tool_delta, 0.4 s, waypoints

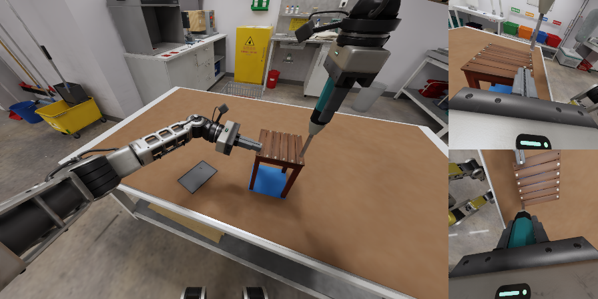R 216 165 290, 1 100 0, 27 0 96, 34. L 104 320 343, 94 17 -29, -29 0 -96, 2. Base. Head 0 44. Camera 531, 0 70 72, 100 0 0

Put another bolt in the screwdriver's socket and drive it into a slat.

R560510485500501500467 L497500500500499500498 B500500500
